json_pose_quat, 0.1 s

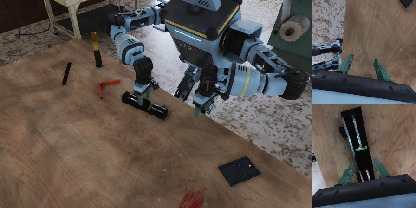R 484 -6 66, 0 0 -100, 98 22 1, 57. L 398 289 121, 0 0 -100, 100 0 0, 61. Base. Camera 1092 660 879, -53 -50 -68, -70 72 1
{"right": {"position": [0.484, -0.006, 0.066], "rotation": [0.001, 0.626, 0.780, 0.002], "gripper": 0.057}, "left": {"position": [0.398, 0.289, 0.121], "rotation": [0.002, -0.708, -0.706, 0.002], "gripper": 0.061}, "base": [0.000, 0.000, 0.000]}

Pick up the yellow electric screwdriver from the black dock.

{"right": {"position": [0.484, -0.005, 0.080]}}
